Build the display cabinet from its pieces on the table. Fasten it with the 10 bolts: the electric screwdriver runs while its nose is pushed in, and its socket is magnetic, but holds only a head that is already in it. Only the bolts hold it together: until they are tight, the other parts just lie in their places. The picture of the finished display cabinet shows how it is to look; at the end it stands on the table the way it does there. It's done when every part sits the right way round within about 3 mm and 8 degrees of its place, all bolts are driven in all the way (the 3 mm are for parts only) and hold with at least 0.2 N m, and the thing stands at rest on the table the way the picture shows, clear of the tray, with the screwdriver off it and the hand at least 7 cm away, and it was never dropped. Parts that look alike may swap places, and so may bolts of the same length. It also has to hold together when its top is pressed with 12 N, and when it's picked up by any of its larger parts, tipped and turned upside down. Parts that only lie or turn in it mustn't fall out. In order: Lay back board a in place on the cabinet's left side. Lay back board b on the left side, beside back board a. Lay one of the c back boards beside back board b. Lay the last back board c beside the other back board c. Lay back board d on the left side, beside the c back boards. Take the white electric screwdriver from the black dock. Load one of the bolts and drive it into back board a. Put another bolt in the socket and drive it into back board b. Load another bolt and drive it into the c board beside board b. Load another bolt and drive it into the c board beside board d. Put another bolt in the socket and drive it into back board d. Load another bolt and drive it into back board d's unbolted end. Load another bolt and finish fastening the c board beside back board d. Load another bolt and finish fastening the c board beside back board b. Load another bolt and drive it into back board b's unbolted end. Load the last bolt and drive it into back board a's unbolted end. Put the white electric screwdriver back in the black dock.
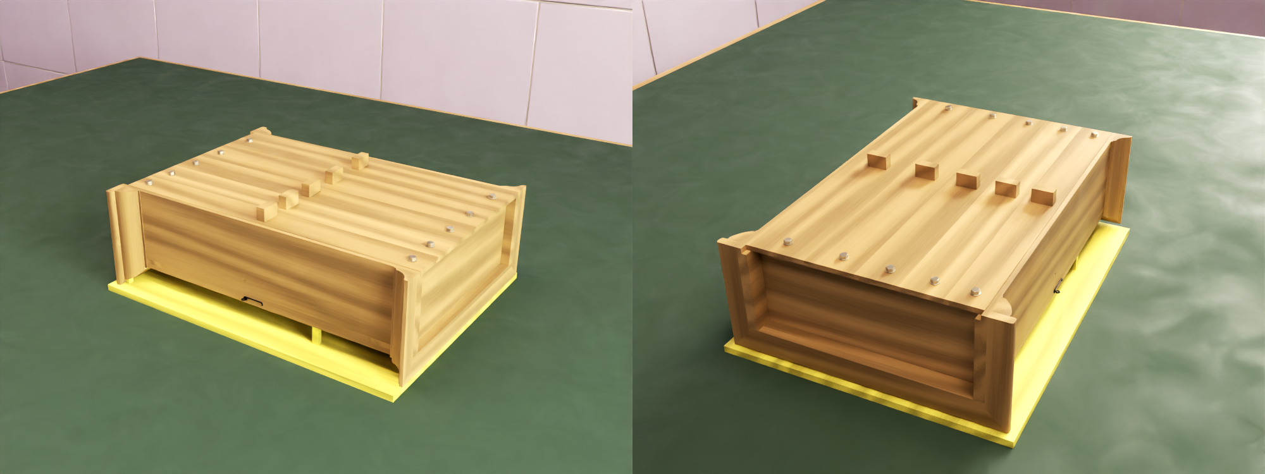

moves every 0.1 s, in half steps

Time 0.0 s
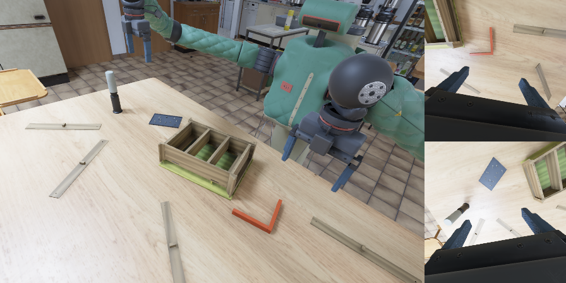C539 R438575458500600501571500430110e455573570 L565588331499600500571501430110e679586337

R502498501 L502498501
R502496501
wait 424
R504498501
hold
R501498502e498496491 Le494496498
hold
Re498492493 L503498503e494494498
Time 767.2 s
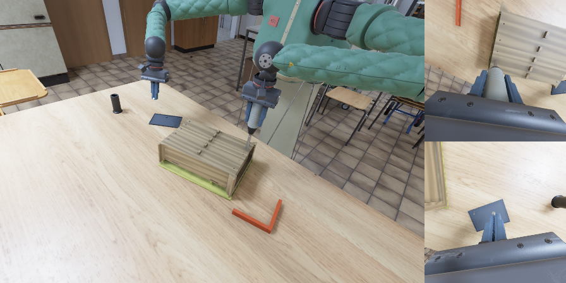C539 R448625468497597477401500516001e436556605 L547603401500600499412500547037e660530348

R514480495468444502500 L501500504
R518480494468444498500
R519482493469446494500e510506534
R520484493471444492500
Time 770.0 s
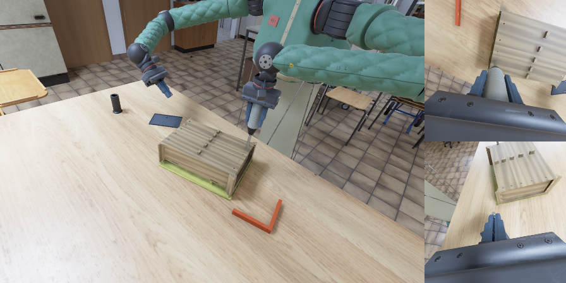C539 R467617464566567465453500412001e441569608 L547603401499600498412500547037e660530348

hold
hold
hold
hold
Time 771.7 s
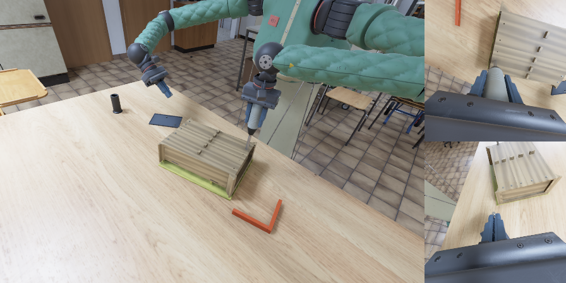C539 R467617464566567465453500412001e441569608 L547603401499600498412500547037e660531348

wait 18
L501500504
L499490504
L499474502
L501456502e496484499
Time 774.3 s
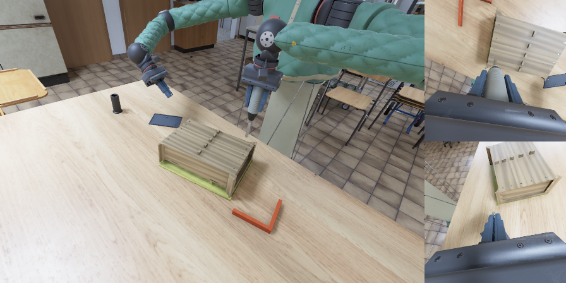C539 R467617464566567465453500412001e441569608 L545590403499600499412499547037e656525347

L434468555e390484487
L428478560
L430482562e381488497
Re496516491 L430484562
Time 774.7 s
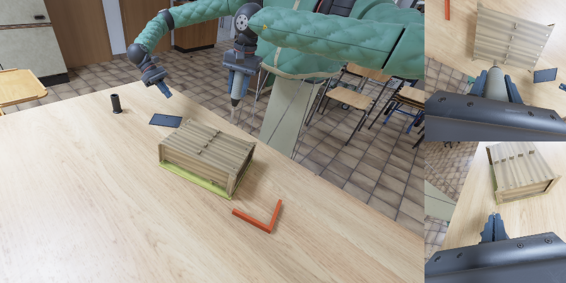C539 R467617464566567466453501412001e441567607 L528583416500600499412500547037e632522345

L428482560e382490508
Re494514490 L428488560
L425484557e387488520
Re494516490 L427490557
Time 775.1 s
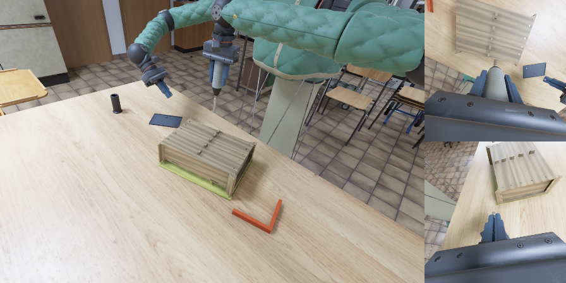C539 R467617464565567465453500412001e441569608 L514582427500600499412500547037e608521348

L424478554
L427480555
L430484554
L433484550e410496536
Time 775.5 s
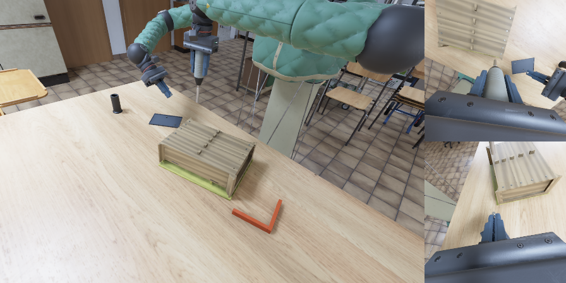C539 R467617464566567465453501412001e441569608 L495578440500600499412500547037e586518354

L430486552
L430486554
L431484556e413498545
L441488551
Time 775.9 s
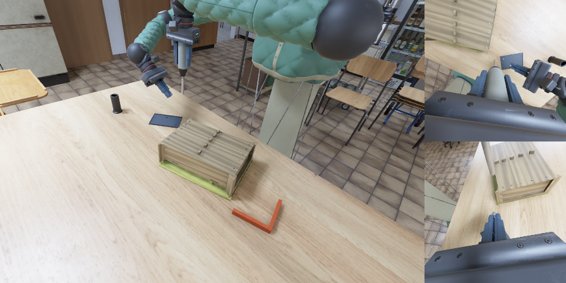C539 R466617464566567465453500412001e441569608 L478576452500600499412500547037e568516363

L449490544
L457492538
L468494529
L479498517e470504521
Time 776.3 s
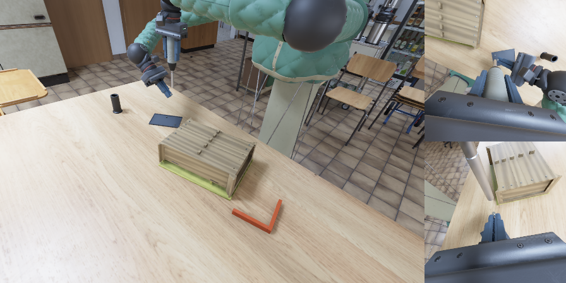C539 R466617464566567465453500412001e441569608 L468575461500600499412500547037e556516371

L489500510
L497498503
hold
hold
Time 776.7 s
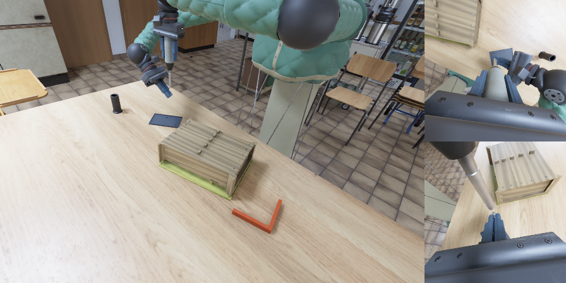C539 R467617464566567465453500412001e441569608 L466576462499600499412500547037e554516372

hold
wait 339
L502494494503490497500
L498496485512474493500
L494502476520458487500
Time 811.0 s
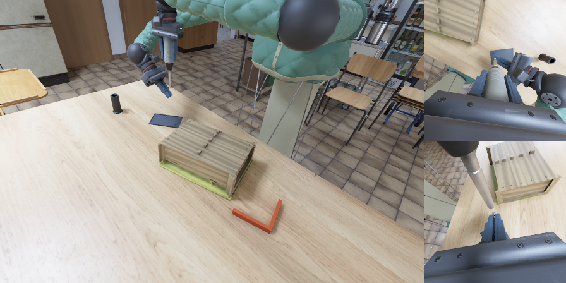C539 R466617464566567465453500412001e441569608 L465576461502600503408500539037e555518371

L492510469524448481500
L490518468522446479500e508542492
L490524475518452478500
L494524484513464483500
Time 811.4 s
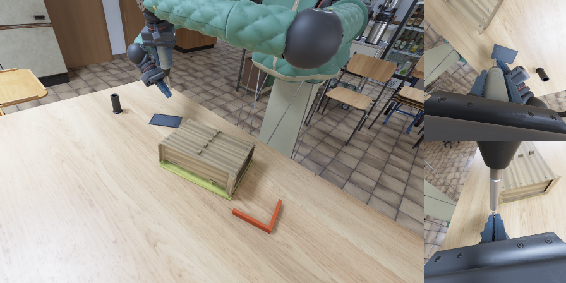C539 R466617464566567465453500412001e441568608 L463580455513597523401512502037e558525368

L500518494506482491500
L502508499
R502494501 L504502501
L506500502499502502500
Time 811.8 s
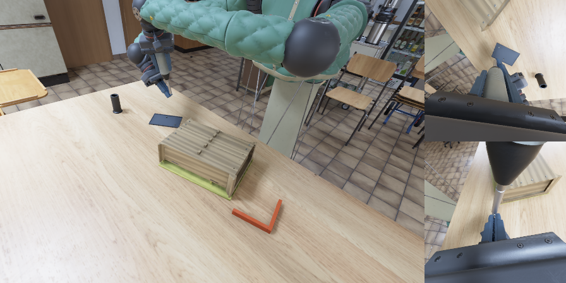C539 R466617464566567465453500412001e441568608 L462584454515595526402516495037e559529368

L507498506495500503500
L511494513488500507500
L515492523478500513500e482470512
L518490532471500515500
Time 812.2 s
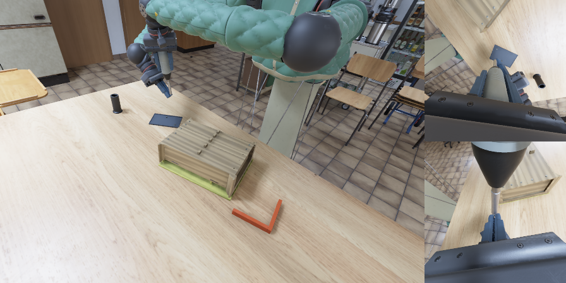C539 R466617464566567465453501412001e441568608 L464584457509598517401510493037e558524369

L521492537469500517500
L519494530474508514500
L510496515488522507500
R503496497 L503498503498532501500e492504506
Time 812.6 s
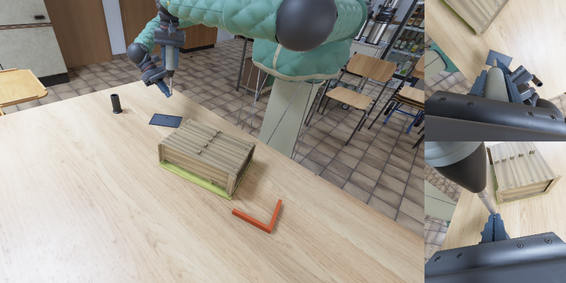C539 R466617464566567465453500412001e441568608 L467583463499600499400499500037e554518372

L503498497500536500500
L502496499502536501500
L504494501502536501500
L504496501500536500500e495506503
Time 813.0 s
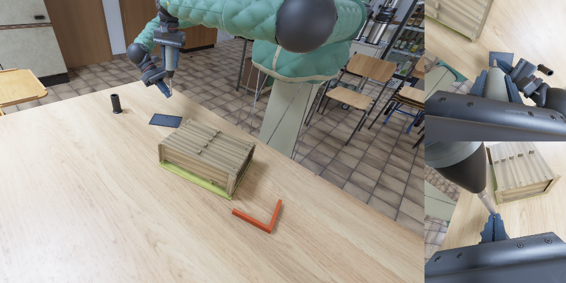C539 R466617464565567465453500412001e440569608 L467584462500600499404500528037e554518372

L504496501500536500500
L502496501502536501500
L502496499502536501500
L502494499500536500500
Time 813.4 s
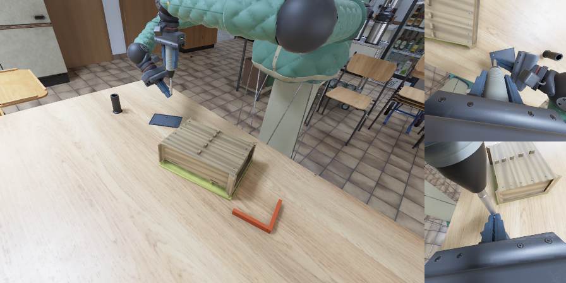C539 R466617464566567465453500412001e441569608 L467584463500600499415500553037e554518372

L504496501499536502500e495506503
L503496503499536502500
L504494501502536501500
L502494501502536501500
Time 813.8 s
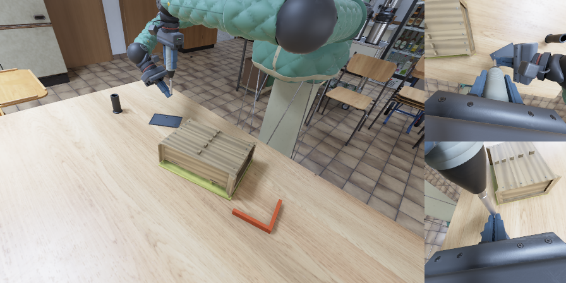C539 R466617464566567465453500412002e441569608 L467584463499600499431500572037e554518372

L502494499500536500500e495506503
L504494501499536502500
L504494501502536501500
R504498499500500500500 L504494501502528501500
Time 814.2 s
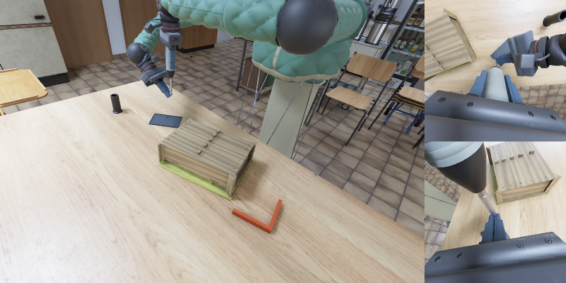C539 R466617464566567465453500412001e441569608 L467584463499600499457500590037e554519372

L504494499502514501500
L506496502
L504496501
hold
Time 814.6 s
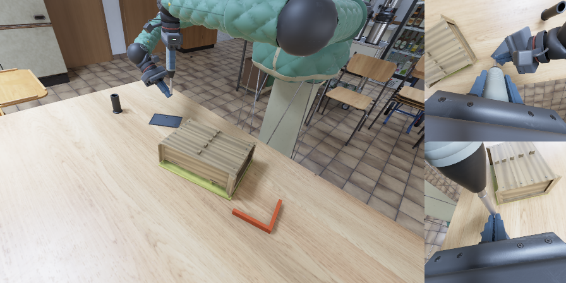C539 R467617464566567465453500412001e441569608 L467584463499600499462500593037e554519372

hold
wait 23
R502498499500500500514
R502498499500500500508
hold
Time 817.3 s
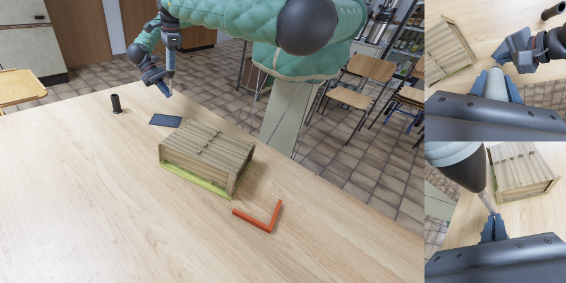C539 R466617464566567465453500412003e441569608 L467584463499600499462500593037e554519372

hold
R499496502 L507492496
R490496508 L513486491
R477496515 L523482483e515494490
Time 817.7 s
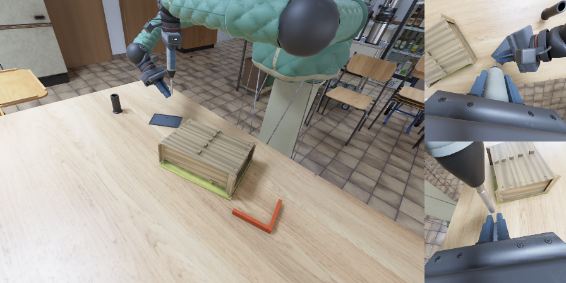C539 R466617464566567465453500412009e441569608 L467583462499600500462499593037e556519371

R466502526 L538482473500498500500
R466514534506508510500 L551484462500492500500
R478532538518522527500 L563486450500488500500
R489540532527532540500 L569488444500486500500e570500461
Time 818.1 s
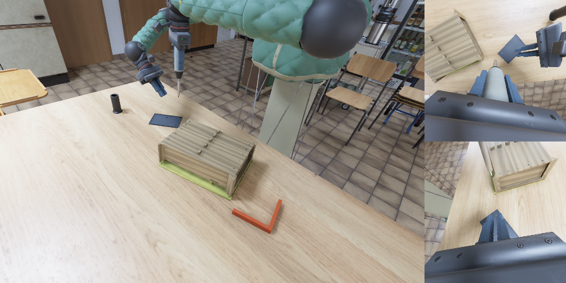C539 R459620471560572465449501414009e441565615 L476581455499600500459499591037e567517363

R494544531532536544500 L570492438500484500500
R497542528537538541500 L567494435500482500500
R497540528539540539500 L567496435500480500500
R500538525542538536500e482480442 L568500439501478498500e579504469
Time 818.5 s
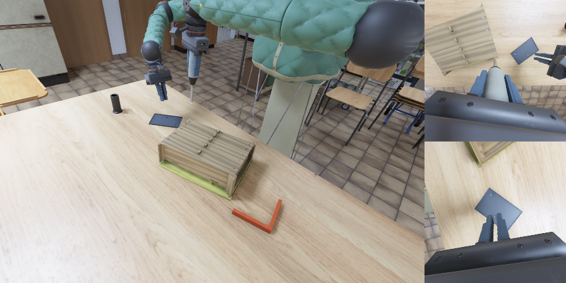C539 R457631478521595477424501435009e439558614 L493580440498600500446499584037e586518354

R498536522547538533500 L572500440501478498500
R499534520548538531500 L572498438500478500500
R503536519549536527500 L573504437500478500500
R506532518548534521500 L570504438498478499500e592508481
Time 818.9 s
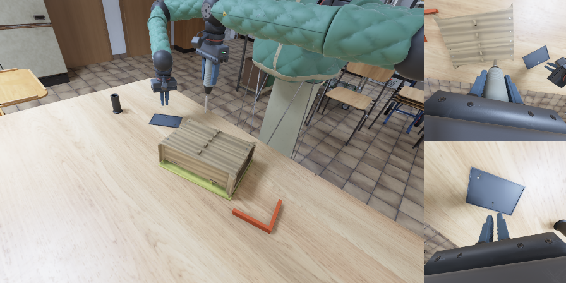C539 R457639482498600504410500456009e436556598 L506581428498600500434499575037e607519348

R506532516543530516500e497514404 L572504438498478499500
R504532516536526512500 L569506442500478500500
R503530511529520508500 L566508445500478500500
R504532509520512503500 L566514445501480498500
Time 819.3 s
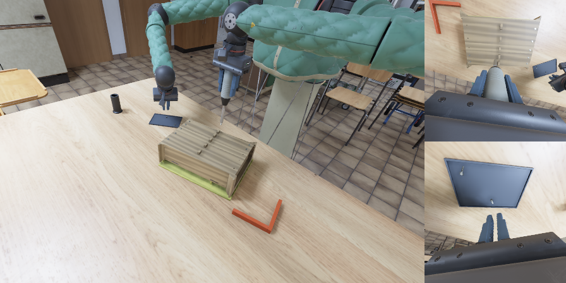C539 R457647485492592537402500479009e435559583 L523584412498600500421499561037e630520345

R500524506510506503500 L567512443501482498500
R501516504 L564512447498484499500
R501506502 L558512453498486499500
L551514462500488500500
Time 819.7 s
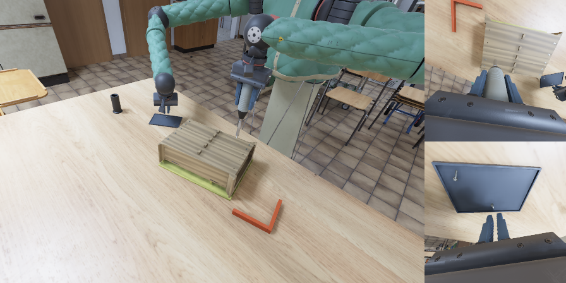C539 R457651485492591542402500481009e436562580 L537588400499600499414500550037e651524346

L539514469500492500500
L527514476
L516516488
L507512496e498500499
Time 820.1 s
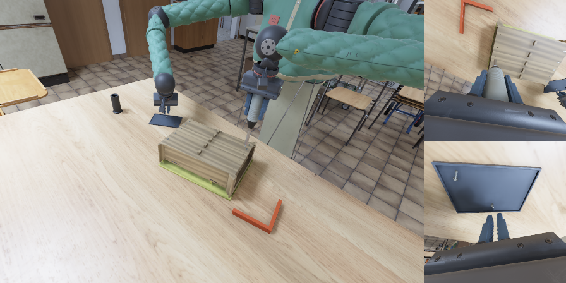C539 R457652485492591542402500481009e436562580 L544593394499600499412499547037e661526348

hold
hold
hold
hold
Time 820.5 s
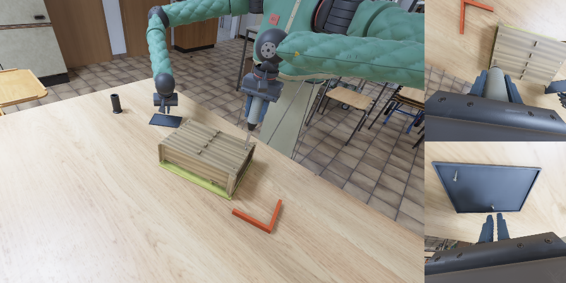C539 R457652485492591541402500481009e436561580 L544594394499600499412500547037e661525348

hold
hold
hold
hold
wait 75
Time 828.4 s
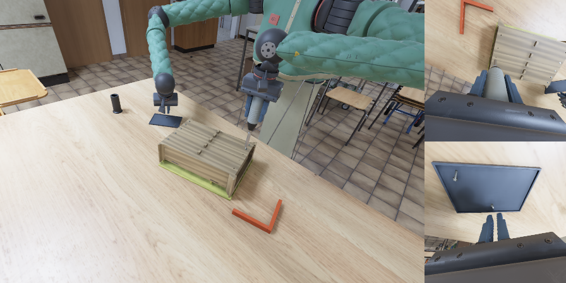C539 R457652485492591541402500481009e436561580 L544594394499600499412500547037e661525348

hold
hold
hold
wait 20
R502502501500502500500 L499500502
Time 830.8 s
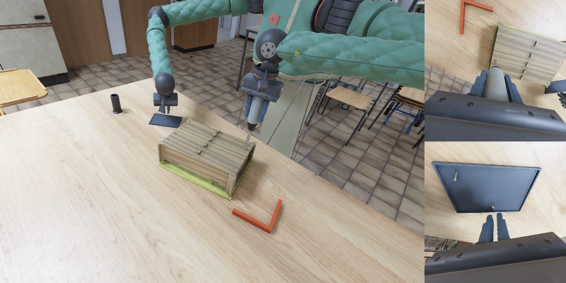C539 R457652485492591542402500481009e436561580 L544594394499600499412500547037e661525348

R503506497500506500500 L498508501
R501510496500508500500 L498514501
R501514496500508500500 L498516501
R501512498500506500500 L498516499
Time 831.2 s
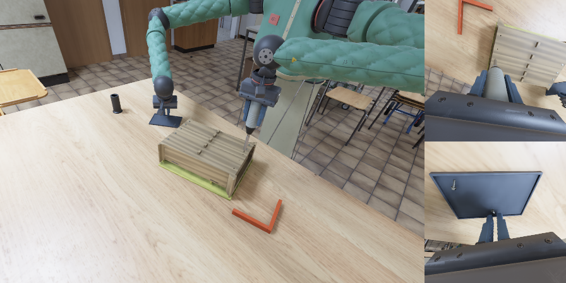C539 R458655483495590542401500487009e437563578 L543598393499600499412500547037e660527348

R502510501 L500512500
R501504502 L503506503
R501500504498500499491 L503500505
L499498504
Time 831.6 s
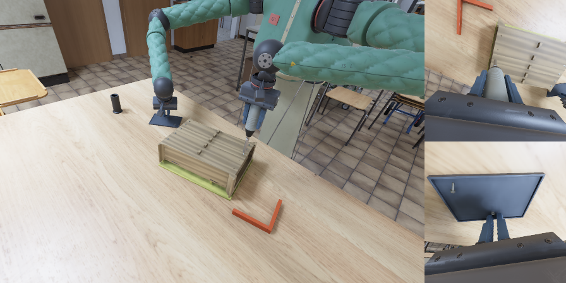C539 R458656483495591542401500487009e437564578 L543600393499600499412500547037e660528348

R499498502 L496498501
L499498498
L507496498
L505496503
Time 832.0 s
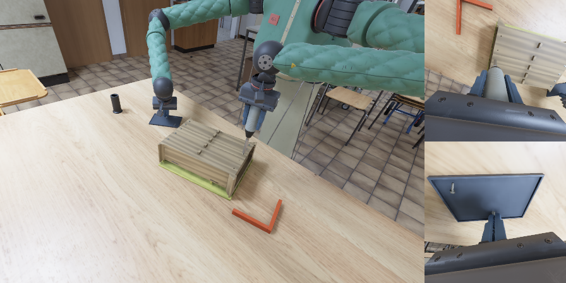C539 R458656483495591542401501487002e437564578 L543601392499600500412499547037e661528348

L500496508
L498496506
L499496498
L502496499
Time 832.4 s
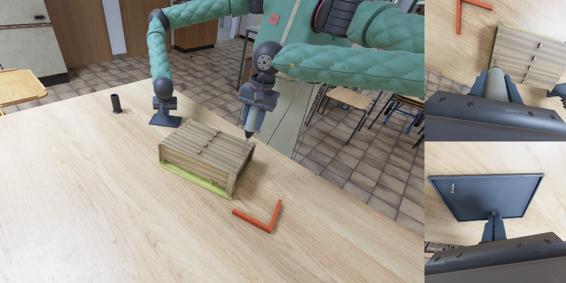C539 R458656483495591542401500487002e437564578 L543601393499600500412499547037e660528348

L505496503
hold
hold
L499494502
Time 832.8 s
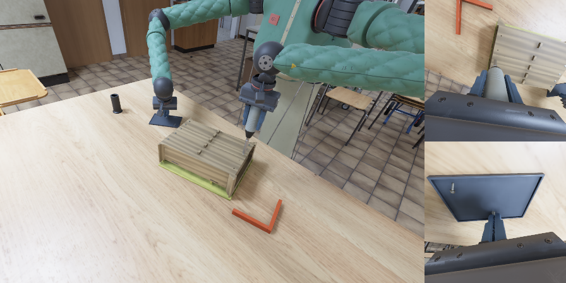C539 R458656483495591542401500487002e437564578 L543601393498600500412499547037e661528348

hold
hold
hold
hold
hold
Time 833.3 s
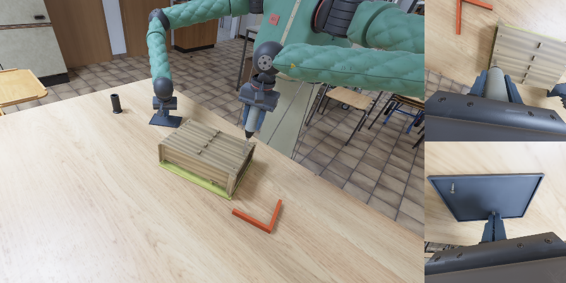C539 R458656483495591542401500487002e437564578 L543601393499600500412499547037e661528348

hold
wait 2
L501496502
hold
R499496502
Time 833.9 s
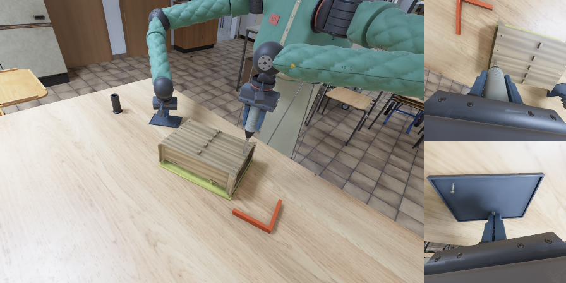C539 R458656483495591542401500487002e437564578 L543601393499600500412499547037e661528348

R499486502 L501498502
R498474501 L501502502
R498460499492494498500 L501502502
R499448496483488495500 L502502501
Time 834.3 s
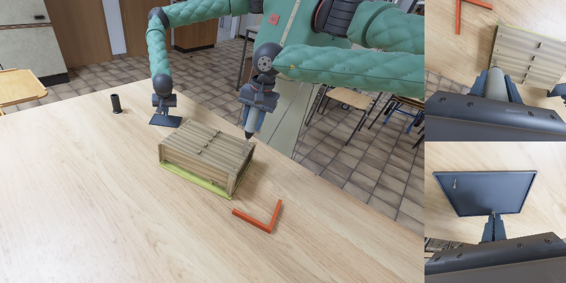C539 R457651483495592540401501486002e436562580 L543602393499600500412499547037e660528348

R496444491467478493500 L502504501
R495446486456468488500 L502506501
R496448484449464482500
R496450482448462478500
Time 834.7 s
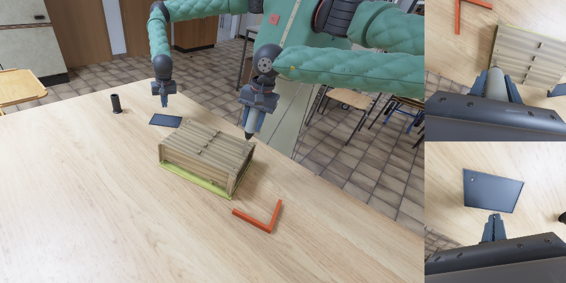C539 R456639480498600509407501464001e436557597 L543602393498600500412499547037e661529348

R495450480447462474500
R494450476448462470500
R492454475451462466500e515510554
R493454473453462465500
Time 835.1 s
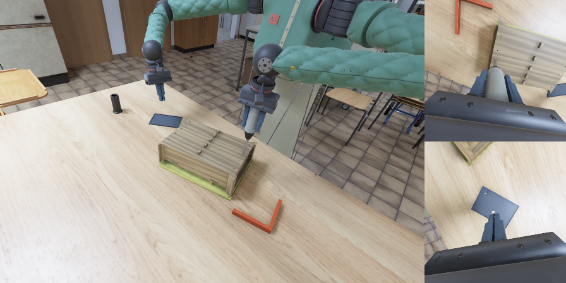C539 R455629475522594475421502438001e439557613 L543602393498600500412499547037e661529348

R502452469456462462500
R513454468461462459500
R527462470469466461500
R538474473476472467500
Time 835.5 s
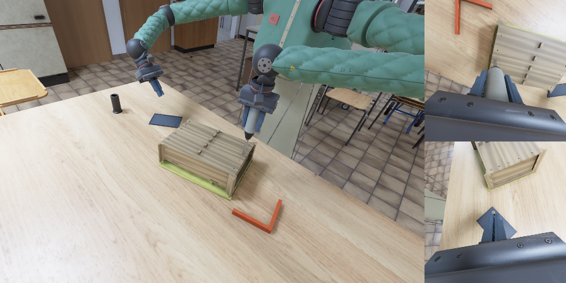C539 R457619469556573461442501419001e441564614 L543603393499600500412499547037e661529348

R543482478481478470500
R540488482486482476500
R533494486
R525498490
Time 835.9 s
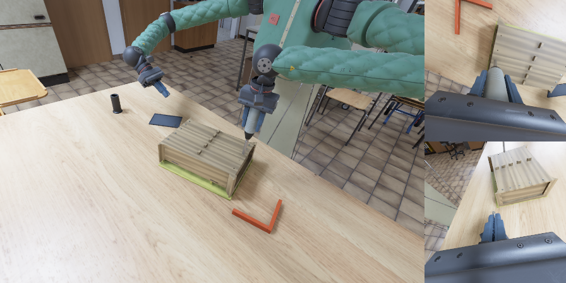C539 R465617464572559462453501412001e443572609 L543603393499600500412499547037e661529348

hold
hold
R499498502498500499500
hold
